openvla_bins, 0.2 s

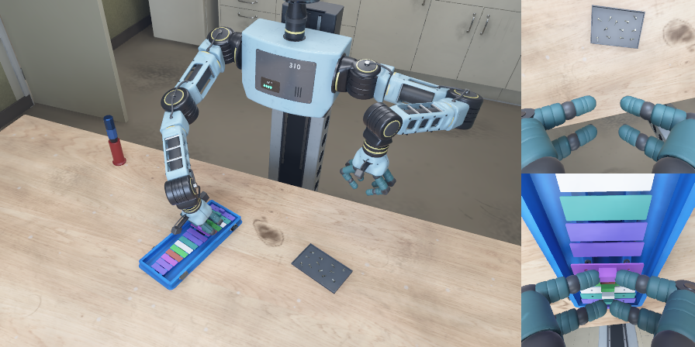R -166 153 1253, 19 50 85, -80 -42 42, 13, tips 19 -15 108, 19 14 108, -19 9 105, -19 -9 105. L 274 43 1096, -3 74 67, -82 -41 41, 23, tips 19 20 109, 19 -20 109, -19 -20 109, -19 20 109. Base. Camera 987, 3 -74 -67

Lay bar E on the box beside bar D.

128 130 130 128 128 128 0 128 128 128 128 128 128 128 128 128 128 128 128 128 128 128 128 128 128 53 128 128 128 128 128 128 128 128 128 128 128 128 128 128 128
